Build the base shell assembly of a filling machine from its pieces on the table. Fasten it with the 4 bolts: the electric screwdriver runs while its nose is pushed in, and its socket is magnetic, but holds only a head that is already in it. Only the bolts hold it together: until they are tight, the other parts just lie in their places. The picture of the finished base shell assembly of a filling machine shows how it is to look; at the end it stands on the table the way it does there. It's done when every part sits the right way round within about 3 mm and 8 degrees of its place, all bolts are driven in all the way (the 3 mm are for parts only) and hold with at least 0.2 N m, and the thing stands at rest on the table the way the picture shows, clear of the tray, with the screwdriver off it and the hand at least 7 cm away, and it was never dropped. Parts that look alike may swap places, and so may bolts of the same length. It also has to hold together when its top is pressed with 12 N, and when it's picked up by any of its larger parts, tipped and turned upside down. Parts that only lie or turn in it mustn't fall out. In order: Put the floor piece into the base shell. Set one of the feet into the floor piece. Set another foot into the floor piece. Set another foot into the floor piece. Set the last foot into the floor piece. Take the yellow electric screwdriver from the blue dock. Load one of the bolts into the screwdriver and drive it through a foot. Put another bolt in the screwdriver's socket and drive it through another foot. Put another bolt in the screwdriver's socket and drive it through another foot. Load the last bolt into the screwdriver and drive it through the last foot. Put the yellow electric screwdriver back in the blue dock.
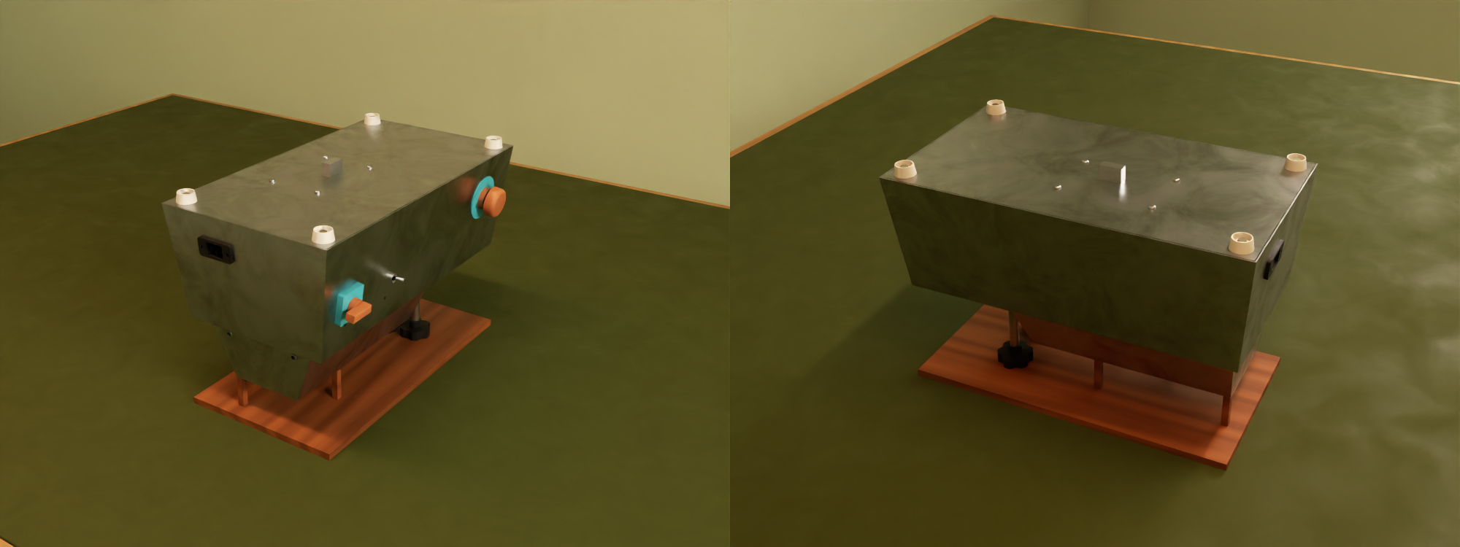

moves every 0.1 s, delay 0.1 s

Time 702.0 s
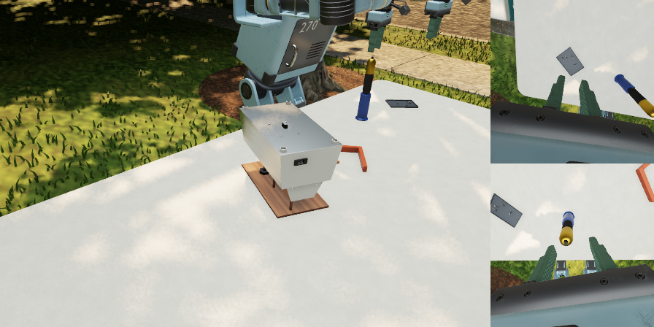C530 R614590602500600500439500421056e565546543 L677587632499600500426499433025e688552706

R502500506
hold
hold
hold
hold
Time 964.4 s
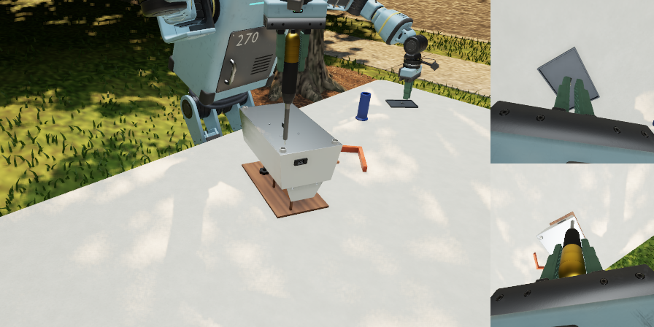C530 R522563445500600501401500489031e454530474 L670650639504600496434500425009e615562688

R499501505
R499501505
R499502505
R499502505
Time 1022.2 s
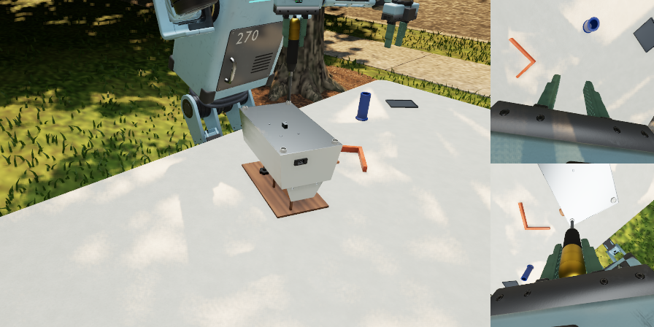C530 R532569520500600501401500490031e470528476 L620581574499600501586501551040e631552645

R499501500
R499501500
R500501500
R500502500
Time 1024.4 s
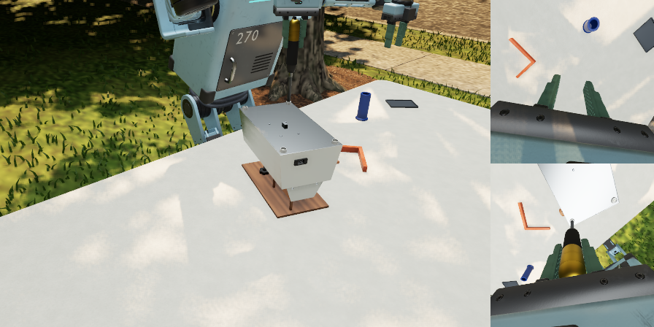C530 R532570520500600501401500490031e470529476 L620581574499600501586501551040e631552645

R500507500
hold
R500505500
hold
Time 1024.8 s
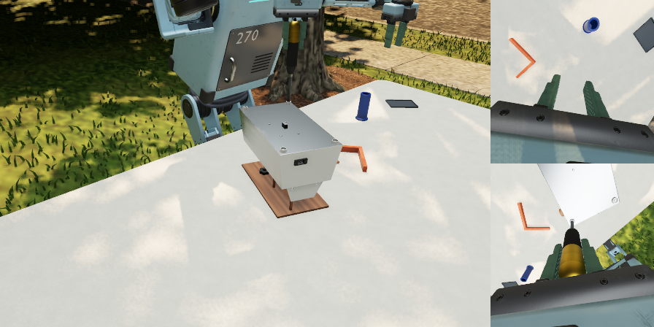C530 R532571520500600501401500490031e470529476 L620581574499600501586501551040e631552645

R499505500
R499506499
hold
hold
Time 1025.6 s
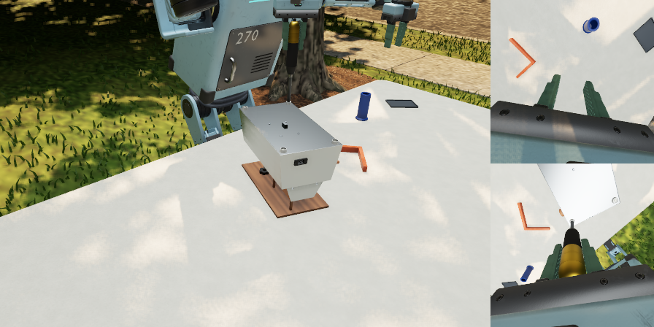C530 R532571520500600501401500490031e469530476 L620581574499600501586501551040e631552645

R500506499
hold
R500506500
hold
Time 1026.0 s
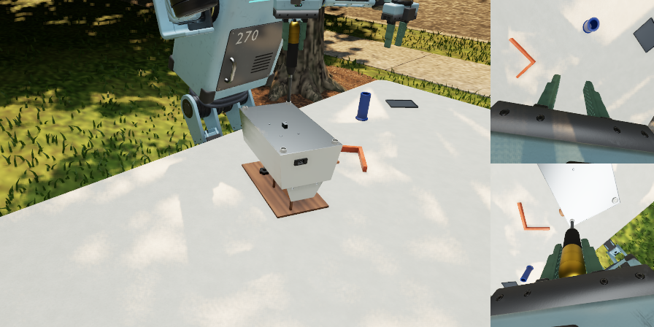C530 R532571520500600501401500490031e470530476 L620581574499600501586501551040e631552645

R500506500
hold
hold
R500506499
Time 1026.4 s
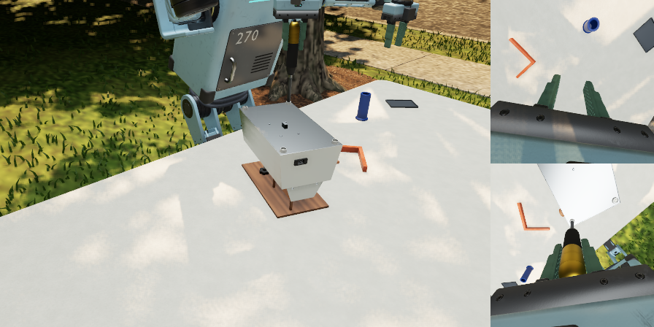C530 R532571520500600501401500490031e470530476 L620581574499600501586501551040e631552645

hold
hold
R499506500
hold
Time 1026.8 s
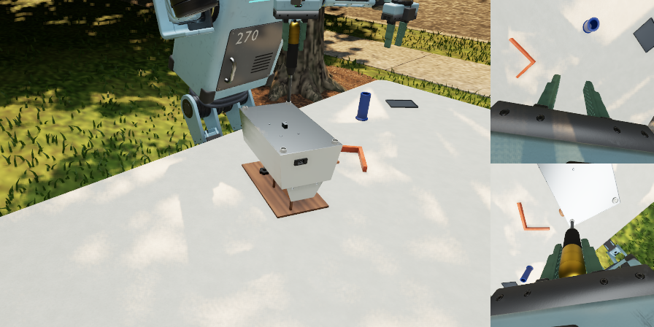C530 R532571520500600501401500490031e469530476 L620581574499600501586501551040e631552645

R500507500
hold
R500506499
hold
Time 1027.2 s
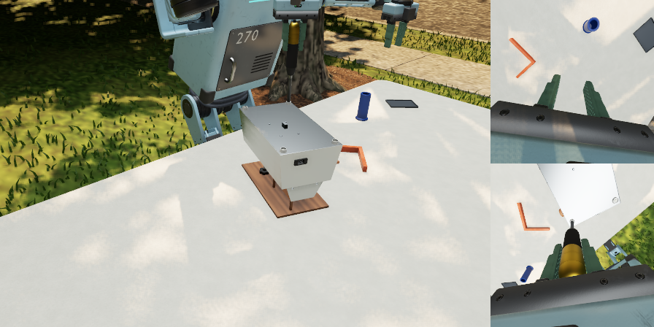C530 R532572520500600501401500490031e470530476 L620581574499600501586501551040e631552645

hold
R500506500
hold
R500507500
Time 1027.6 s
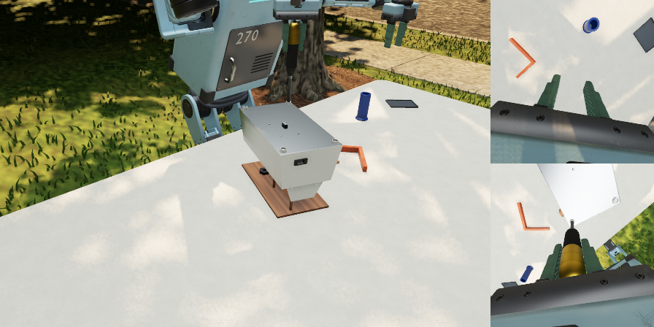C530 R532572520500600501401500490031e470530476 L620581574499600501586501551040e631552645

hold
R500506499500500501500
hold
hold
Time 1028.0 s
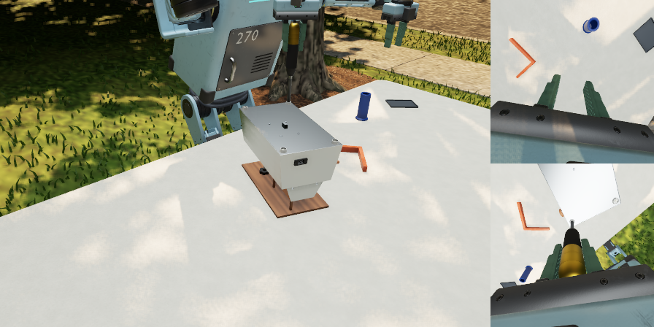C530 R532572520500600501401500488031e470530476 L620581574499600501586501551040e631552645

R499507499
hold
hold
R500506499
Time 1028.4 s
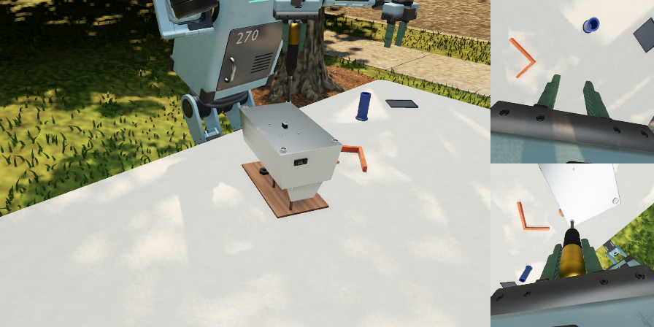C530 R532572520500600501401500489031e470530476 L620581574499600501586501551040e631552645

hold
hold
R499507500
hold
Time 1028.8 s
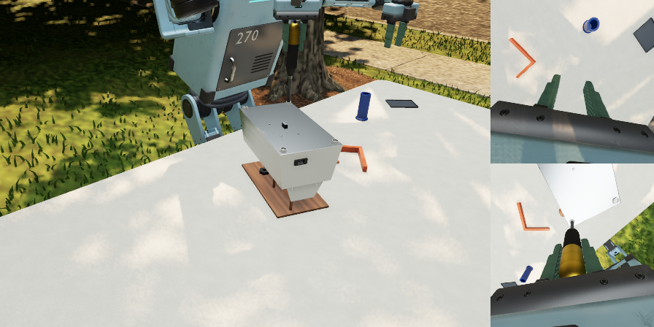C530 R532572520500600501401500490031e470530476 L620581574499600501586501551040e631552645

hold
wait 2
R500506499
hold
hold
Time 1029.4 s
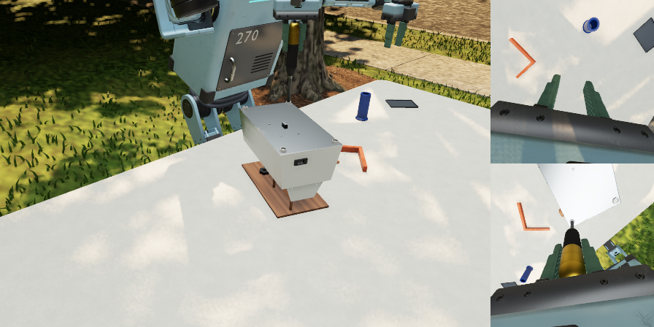C530 R532572520500600501401500490031e470530476 L620581574499600501586501551040e631552645

R499507499
hold
hold
hold
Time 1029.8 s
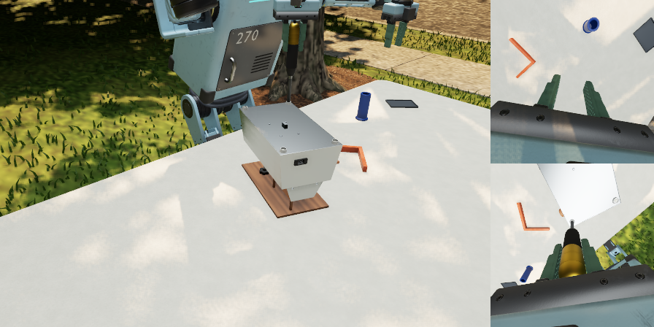C530 R532572520500600501401500490031e469530476 L620581574499600501586501551040e631552645

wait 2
Re523563497
hold
R500507498
hold
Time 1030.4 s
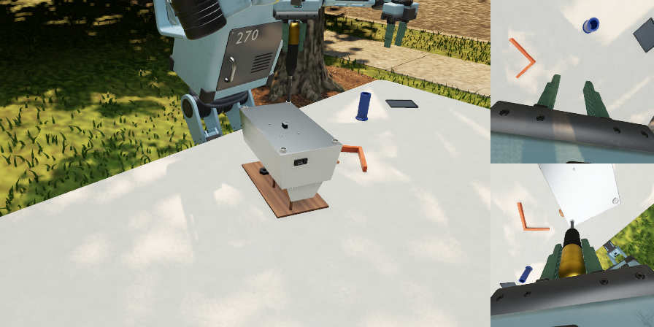C530 R532572520500600501401500489031e475545475 L620581574499600501586501551040e631552645

hold
hold
hold
hold
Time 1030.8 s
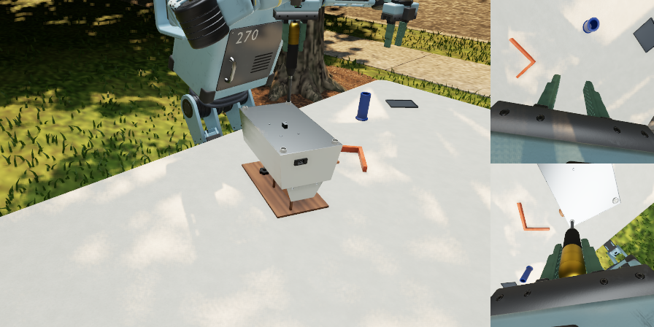C530 R532572520500600501401500490031e475545475 L620581574499600501586501551040e631552645

hold
hold
hold
hold
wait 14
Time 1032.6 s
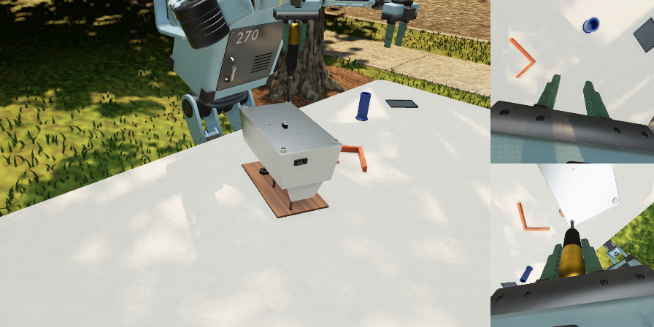C530 R532572520500600501401500490031e475545475 L620581574499600501586501551040e631552645

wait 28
R500503500e498498499
R500498500e497492500
R499495500e497489500
R499493500e497487500
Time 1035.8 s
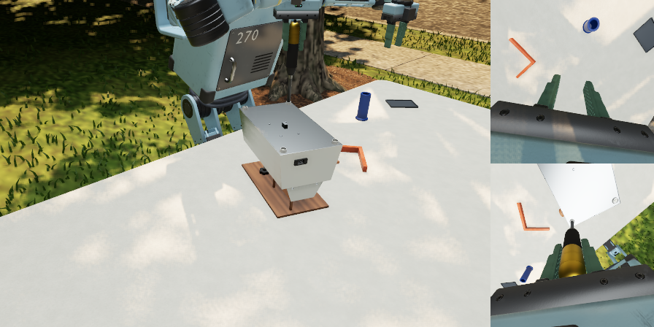C530 R532571520500600501401500490031e475542475 L620581574499600501586501551040e631551645

R499484500e497480501
R502477501e498471504
R514481505e507469507
R528488509e517469512
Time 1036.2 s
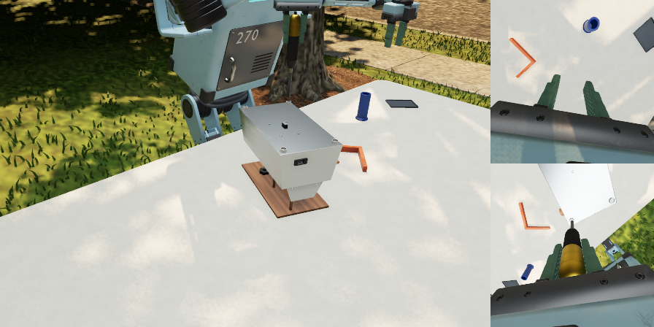C530 R533564521499600501401499490031e475531477 L620581574499600501586501551040e631552645

R539499512e528477515 Le500501500
R546506513
R544524513500500500500
R541525512
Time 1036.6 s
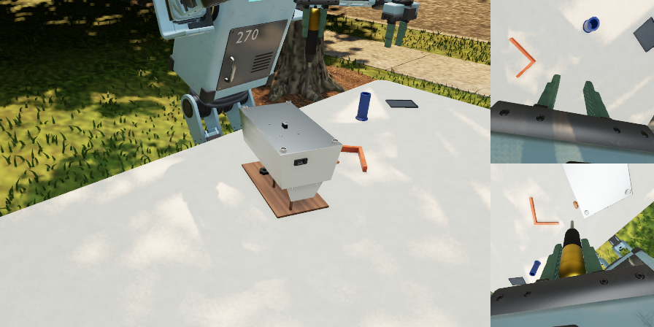C530 R550566526498600501401499490031e490527484 L620581574498600501586501551040e631552645

R539531512
R538531511
R534528510e527512515
R528523509
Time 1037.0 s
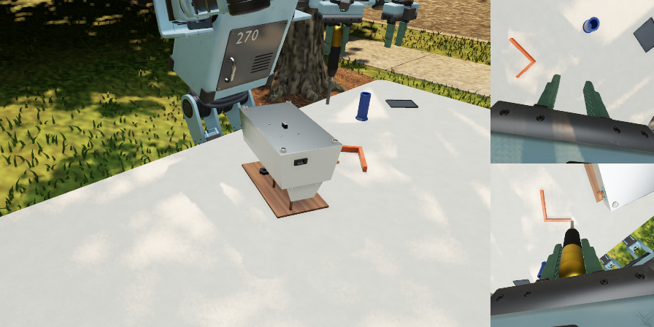C530 R567578531499600501401499490031e504533490 L620581574499600501586501551040e631552645

R521516507
R514510504
R507506502
hold
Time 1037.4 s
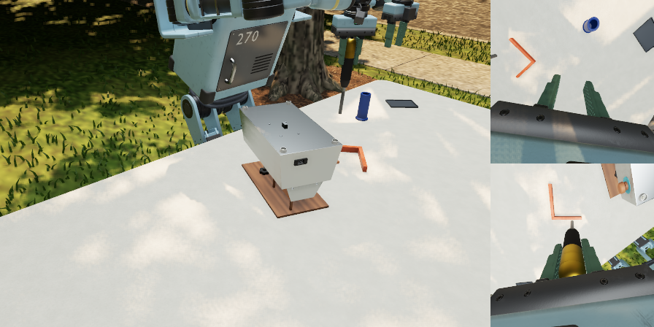C530 R575585533499600501401499490031e509536494 L620581574499600501586501551040e631552645

R500500500
hold
hold
R500499500
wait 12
B499503500
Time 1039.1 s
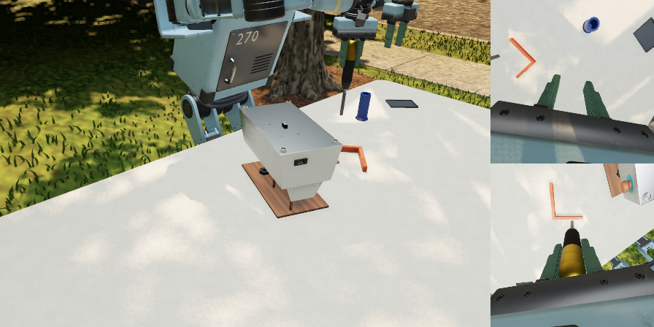C530 R575585533499600501401500490031e509536494 L620581574499600501586501551040e631552645

B498507500
B496511500
B495515500
B494519500
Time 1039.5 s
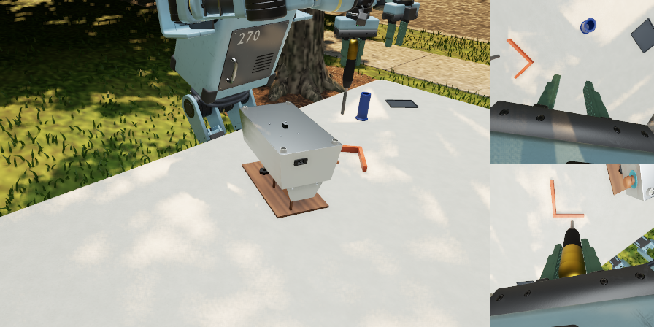C530 R577585537500600501401500490031e511536498 L622581578499600501586501551040e633552649

B492523500
B491525500
B491528500
B490531500
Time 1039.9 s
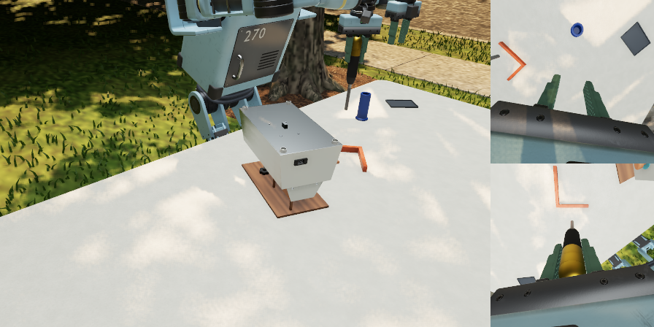C530 R583585547500600501401500490031e517536508 L628581588499600501586501551040e639552659

B489533500
B488534500
B488536500
B488537500
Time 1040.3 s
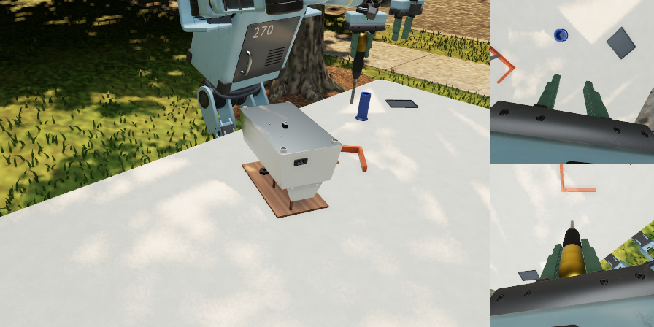C530 R591585561500600501401500490031e525536522 L635581602499600501586501551040e647552673

B487538500
B487538500
B487537500
B488536500
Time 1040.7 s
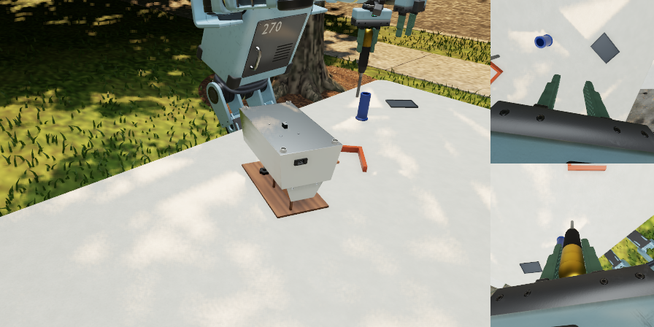C530 R600585577499600501401500490031e533536538 L644581618499600501586501551040e655552689

B488535500
B489534500
B489532500
B490529500
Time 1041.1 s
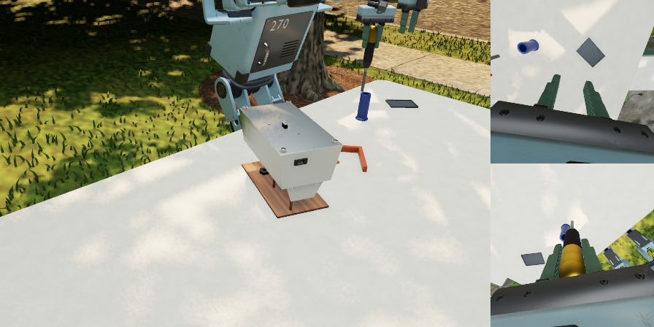C530 R608585591499600501401500490031e541536551 L652581632499600501586501551040e663552703

B491526500
B492523500
B493520500
B495517500
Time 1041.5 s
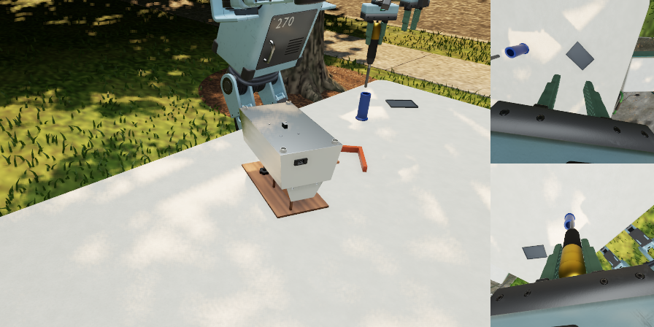C530 R613585600499600501401500490031e546536561 L657581641499600501586501551040e669552712

B496513500
B497509500
B498505500
hold
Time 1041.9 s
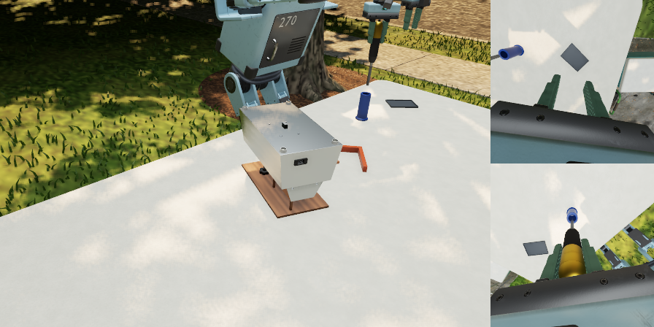C530 R615585604499600501401499490031e549536565 L660581645499600501586501551040e671552716

hold
hold
hold
hold
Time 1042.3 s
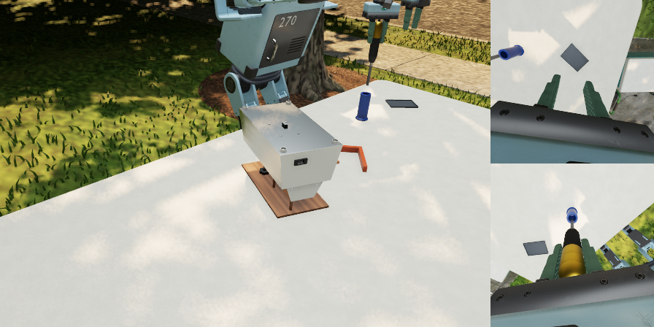C530 R615585604499600501401500490031e549536565 L659581645499600501586501551040e671552716

hold
hold
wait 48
R499505499
R499513496
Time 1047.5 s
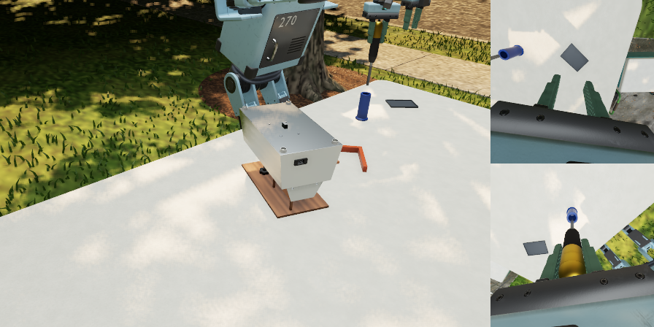C530 R615586604500600501401500490031e549536565 L659581645499600501586501551040e671552716

R499521496
R499527498
R499529499
R500530500
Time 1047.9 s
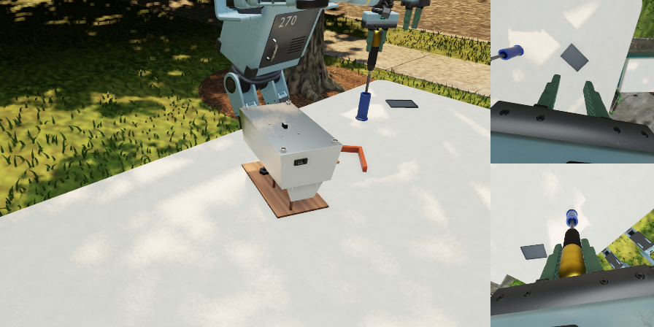C530 R614596603499600501401499490031e548543563 L659581645499600501586501551040e671552716

R500530501
R500529500e501513500
R500525499
R500518500
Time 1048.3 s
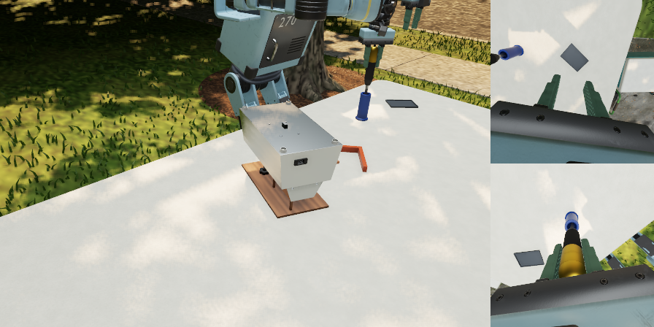C530 R615609603499600501401500490031e549549563 L660581645499600501586501551040e671552716

R500510500
hold
hold
hold
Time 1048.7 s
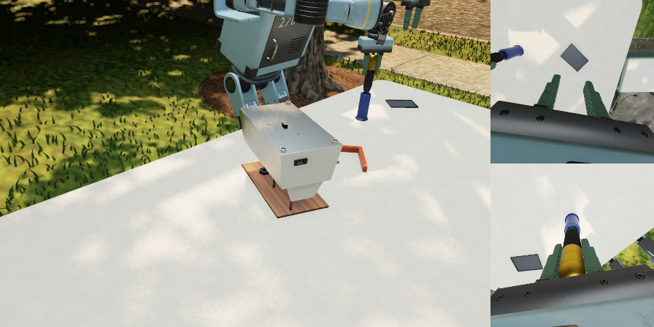C530 R615613603499600501401500490031e549551563 L659581645499600501586501551040e671552716

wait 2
R500500500
R500502500
R500504501
R499504501
R499503500
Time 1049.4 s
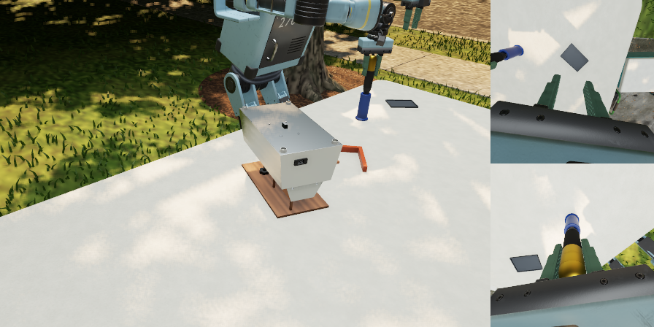C530 R615615603499600501401500490031e549552564 L659581645499600501586501551040e671552716

R500502499
R501502500
R500502500
R500502500
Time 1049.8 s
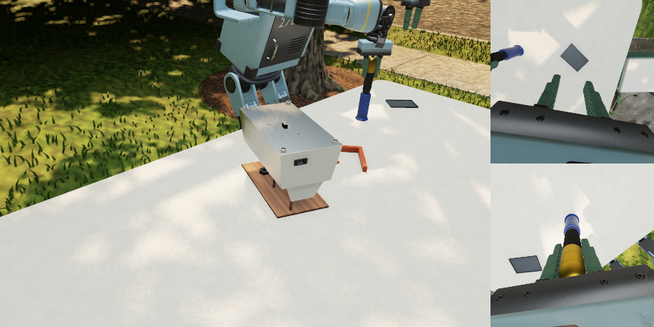C530 R615616603499600501401499490031e549553564 L659581645499600501586501551040e671552716

R500501500
R500501500
R500501500
R500499500
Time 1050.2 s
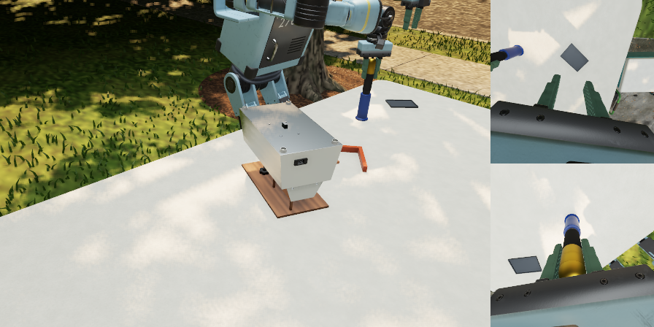C530 R614617603499600501401500490031e549553564 L659581645499600501586501551040e671552716

hold
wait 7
R500500500500500500525
hold
hold
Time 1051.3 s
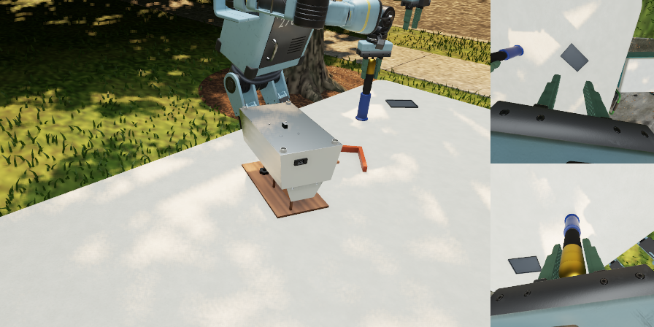C530 R615617603500600501401500490049e549553564 L659581645499600501586501551040e671552716

hold
R500498500
R500490500
R500481500
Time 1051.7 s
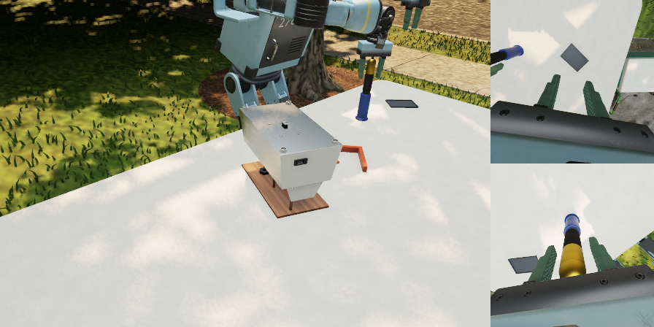C530 R615615603499600501401500490056e549552564 L659581645499600501586501551040e671552716

R500472501
R500466502
R500463500
R500463499
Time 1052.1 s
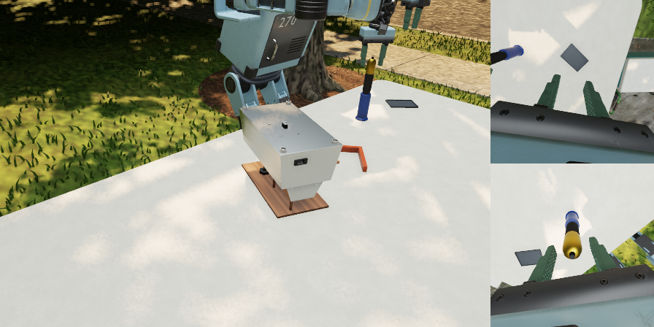C530 R615601603500600501401500490056e548545563 L659581645499600501586501551040e671552716

R500467499e499479501
R500473500
R500480500
R500486500
